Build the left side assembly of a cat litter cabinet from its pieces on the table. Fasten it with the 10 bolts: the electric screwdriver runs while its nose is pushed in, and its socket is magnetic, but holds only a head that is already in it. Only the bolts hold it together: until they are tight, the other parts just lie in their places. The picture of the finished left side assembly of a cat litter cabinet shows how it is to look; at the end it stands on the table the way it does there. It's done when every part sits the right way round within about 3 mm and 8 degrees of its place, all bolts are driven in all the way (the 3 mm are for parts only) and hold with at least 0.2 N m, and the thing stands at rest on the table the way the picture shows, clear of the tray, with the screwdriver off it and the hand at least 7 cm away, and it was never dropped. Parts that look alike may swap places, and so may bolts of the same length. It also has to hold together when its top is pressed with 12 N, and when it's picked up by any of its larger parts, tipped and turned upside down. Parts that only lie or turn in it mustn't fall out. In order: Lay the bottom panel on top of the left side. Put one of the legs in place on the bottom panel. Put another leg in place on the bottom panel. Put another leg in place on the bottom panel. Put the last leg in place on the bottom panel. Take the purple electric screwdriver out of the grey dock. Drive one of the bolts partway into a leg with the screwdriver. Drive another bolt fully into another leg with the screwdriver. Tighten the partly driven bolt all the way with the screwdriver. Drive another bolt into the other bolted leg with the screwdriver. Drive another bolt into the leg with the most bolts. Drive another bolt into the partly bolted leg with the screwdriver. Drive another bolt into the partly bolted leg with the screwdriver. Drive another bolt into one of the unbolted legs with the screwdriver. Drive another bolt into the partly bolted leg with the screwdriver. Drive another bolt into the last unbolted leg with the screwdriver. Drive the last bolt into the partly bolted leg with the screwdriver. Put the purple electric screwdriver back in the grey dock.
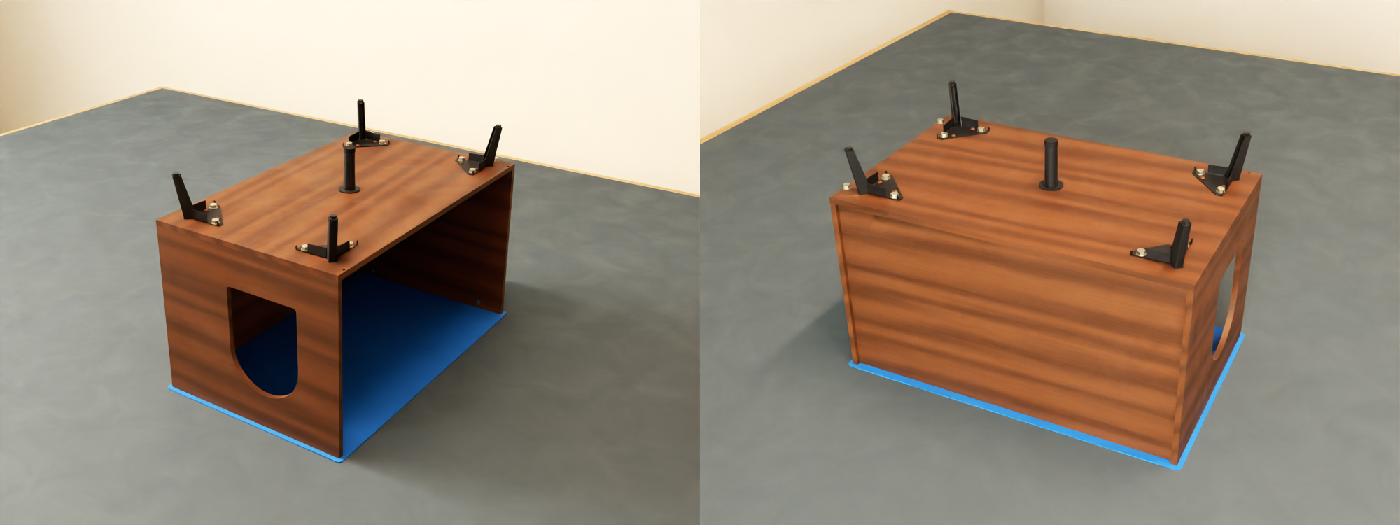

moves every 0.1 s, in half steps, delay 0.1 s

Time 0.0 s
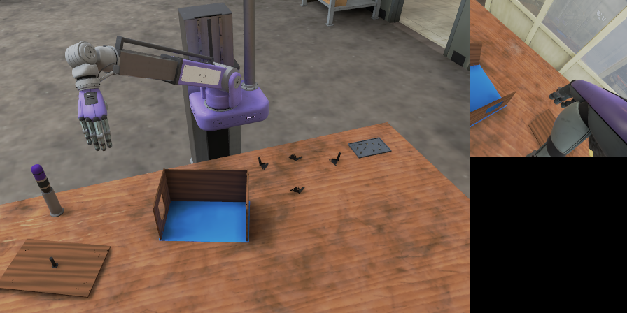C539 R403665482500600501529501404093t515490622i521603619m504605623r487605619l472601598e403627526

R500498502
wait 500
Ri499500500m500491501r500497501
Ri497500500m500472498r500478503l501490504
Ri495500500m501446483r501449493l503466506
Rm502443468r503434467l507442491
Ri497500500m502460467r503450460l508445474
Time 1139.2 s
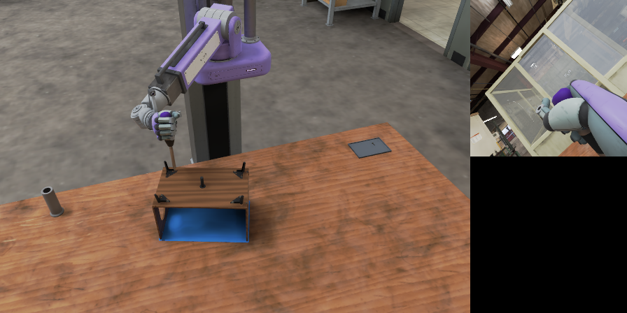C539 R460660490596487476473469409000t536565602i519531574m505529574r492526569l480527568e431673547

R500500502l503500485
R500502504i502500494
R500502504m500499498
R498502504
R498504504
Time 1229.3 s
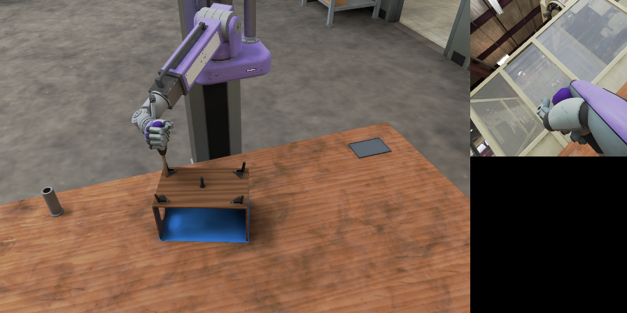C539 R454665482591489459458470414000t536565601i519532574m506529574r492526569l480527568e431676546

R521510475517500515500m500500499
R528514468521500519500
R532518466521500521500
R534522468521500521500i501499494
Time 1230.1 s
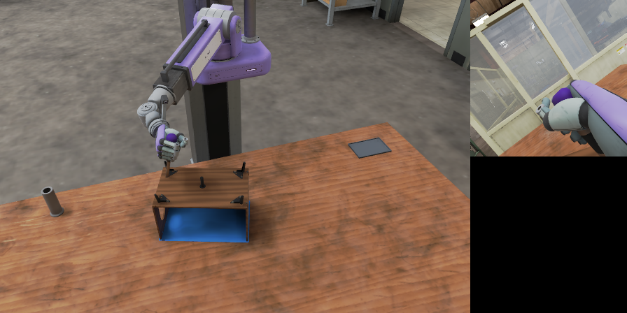C539 R466674469589525462464486408000t536565601i519532574m505529574r492526569l480527568e440665537

R517520479515500513500m500501499
R511514487510500507500
R506502496
R502492500t498502499
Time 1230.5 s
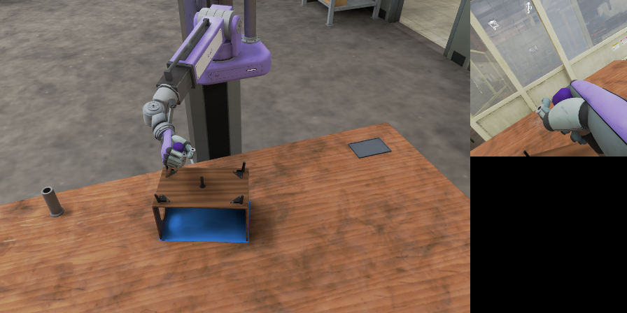C539 R469679465586536465465492407000t536565601i519532574m505529574r491526569l480527568e442663533

R500484502
R500484502
R500488502m500500499
Rr500503484
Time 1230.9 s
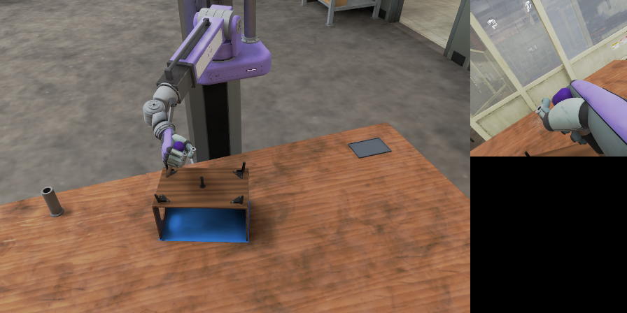C539 R469677465587535464465492407000t536565602i519532574m505529574r491526569l480527568e442661533

R500496502500500502500
hold
Rm500499499
Rl503501485
hold
Ri502499494
hold
hold
Ri501499494l502500485
hold
Rt498503499
hold
Rm500500499
hold
hold
hold
Rm500501500
hold
hold
hold
Rl503501485
Rm500500499
Rt498504498
Ri500499494
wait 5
Rm501499498
Rt498503498i501499494l502500485
hold
hold
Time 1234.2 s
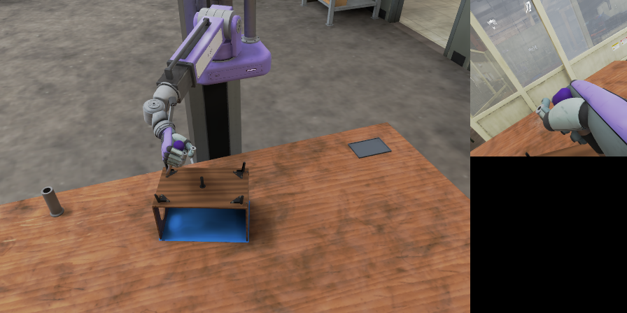C539 R469676465587535464465492407000t536565601i519531573m506529574r492526569l480527568e442661533

Rm500500499
hold
hold
hold
hold
hold
Rm499500499
hold
hold
Ri502499494
Rl503501485
hold
hold
Rm501500499
hold
Rt498502499
Ri501499493
hold
hold
hold
hold
hold
Rl502500485
Ri500499493m499501499
hold
hold
hold
hold
hold
Rm501500499
Rt499503498
Rm501499499
Ri501499494
hold
Rt498503499
Rm500500499
hold
Rl503501485
hold
hold
Rm499500499
Ri502499494
hold
hold
hold
Rl502500485
Rm501500499
Ri501499494
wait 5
Rt498504498i500499493
Rl503501485
hold
hold
hold
hold
Rm499501499
Rt498503498
hold
Rm500500499l502500485
Ri501499494
hold
hold
hold
hold
Rm501499499
hold
hold
Ri502499493
Rl503501485
hold
Rr500503485
hold
Rt498502499
Ri501499493
hold
Rm499500499
hold
Rl502500485
hold
Rr499503484
Rt498503499i500499493
hold
hold
Rm501501499
hold
hold
hold
Rm500500499
hold
Ri501499493r500503484
Rl503501485
hold
Rm500499499
Rt498504498
hold
hold
Ri502499494
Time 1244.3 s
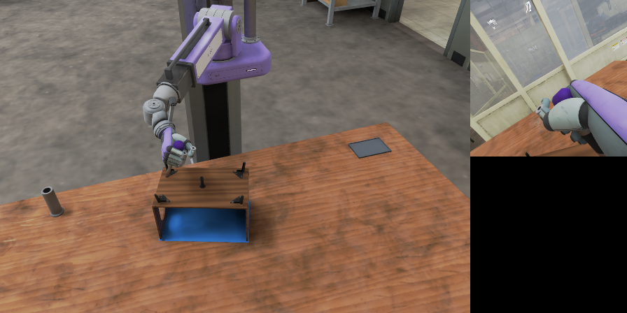C539 R469676465587535464465492407000t536565602i519531574m506529574r492526569l480527568e442661533

hold
hold
hold
Rl502500485
Rm500500499
hold
Ri501499493
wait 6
Rl503501485
R500490500i500499493
R500478500t498503497
R496472502500502502500m499501499
R484472505
R468476504498506500500
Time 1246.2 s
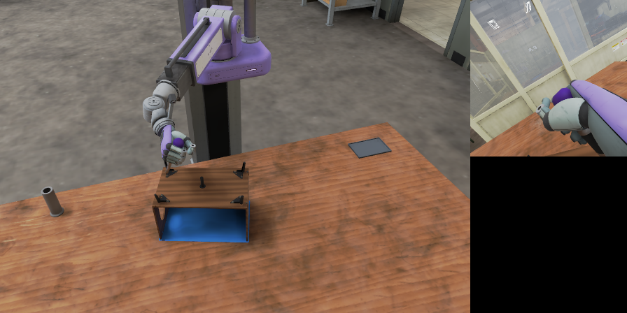C539 R469673465586535464464491407000t536566601i519531573m505529574r492526569l480527568e442658533

R452482505496508498500t498503499m500500499
R438488507494512498500
R422492506492514498500t498502500m501500499
R408496507492516496500i501499494l502500485
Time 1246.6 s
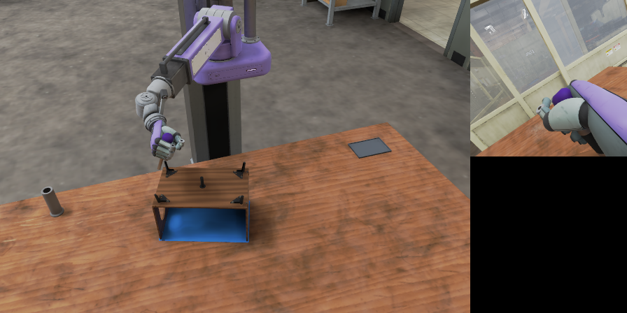C539 R458669466584533457458489410000t536566601i519531573m505529574r492526569l480527568e434658536

R398498508490516497500
R395498512490518497500
R393496514490518497500
R393496516490518497500m500499499
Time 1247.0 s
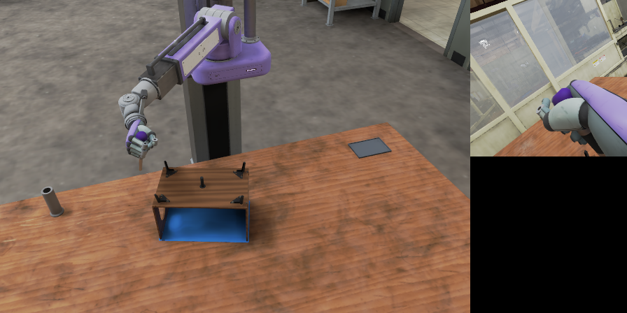C539 R437669467579526445448484416000t536565602i519531574m506529574r492526569l480527568e421661540

R395498514488516497500i502499493
R396498510488516497500t499503499
R394496508488516497500
R394496506488516497500
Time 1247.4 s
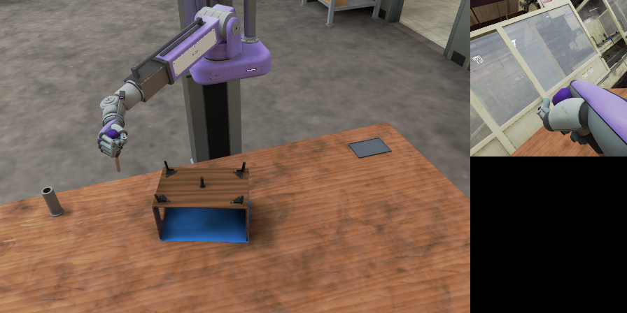C539 R417669469574519436439479424000t536565602i519531574m506529574r492526569l480527568e410664542

R394498506490516497500l503501485
R396498508490516497500t498503498
R396498510490516497500
R394498510490518497500m500500499
